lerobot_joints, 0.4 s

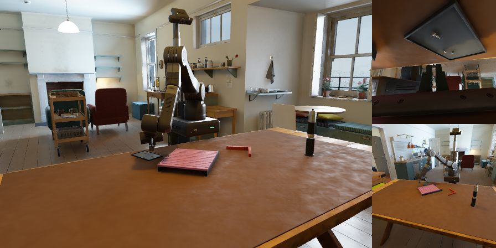R joints 47 69 73 -16 85 -20, 256 -398 57, -68 33 -66, -36 -93 -9, 6. Torso joints 490. Base. Camera 1463 -921 415, -84 51 -19, 52 85 -1
{"j1.pos": 47.4, "j2.pos": 69.3, "j3.pos": 72.7, "j4.pos": -15.8, "j5.pos": 85.2, "j6.pos": -20.2, "grip.pos": 5, "t1.pos": 490.2, "forward.pos": 0.0, "left.pos": 0.0, "turn_left.pos": 0.0}

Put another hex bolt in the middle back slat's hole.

{"j1.pos": 44.9, "j2.pos": 57.9, "j3.pos": 79.3, "j4.pos": -7.3, "j5.pos": 72.0, "j6.pos": -44.7, "grip.pos": 0, "t1.pos": 490.1, "forward.pos": 0.0, "left.pos": -0.1, "turn_left.pos": 0.0}
